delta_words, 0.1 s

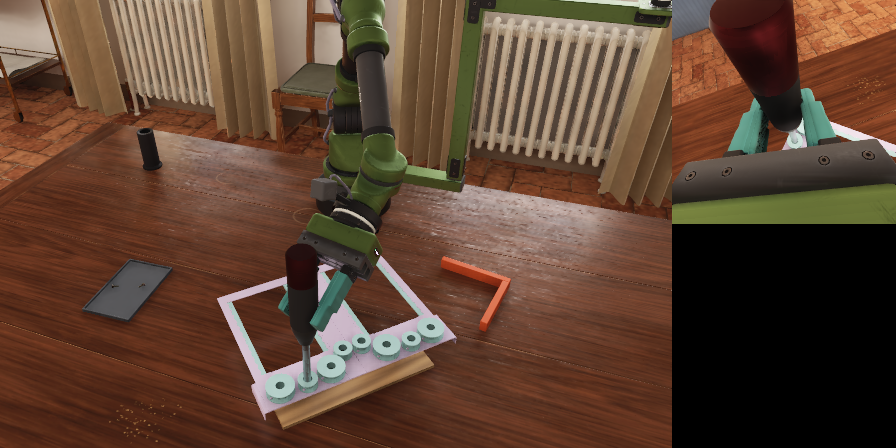R -47 509 521, -48 50 -72, -84 -1 54, 38. Camera 1478, -1 58 81, 100 1 0

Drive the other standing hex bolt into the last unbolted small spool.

R down 4 tipaway 0 close 10
